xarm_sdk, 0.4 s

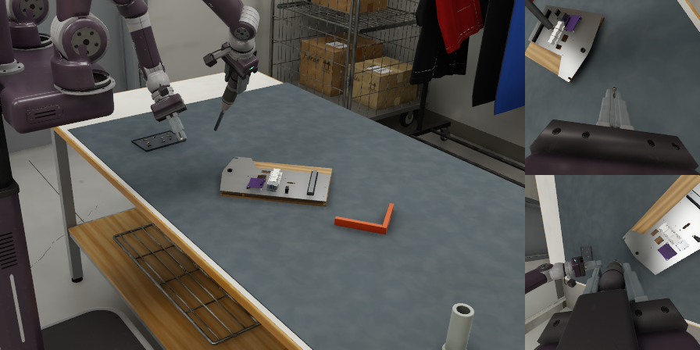R 495 -137 296, 23 49 -84, 18 -87 -46, 39. L 438 68 76, 7 -62 -78, -82 41 -40, 2. Base. Camera -422 -1491 845, 54 71 -45, 81 -59 2
right.set_servo_cartesian([495.2, -137.1, 296.3, -151.2, -16.6, 3.0])
right.set_gripper_position(352)
left.set_servo_cartesian([437.8, 68.2, 76.3, -152.9, -28.2, -130.3])
left.set_gripper_position(16)
base.move(0.0, 0.0, 0.0)

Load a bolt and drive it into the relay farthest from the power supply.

right.set_servo_cartesian([479.3, -139.9, 278.7, -151.0, -16.7, 2.9])
right.set_gripper_position(262)
left.set_servo_cartesian([438.7, 39.4, 78.2, -166.8, -43.5, -101.5])
left.set_gripper_position(0)
base.move(0.0, 0.2, 0.0)
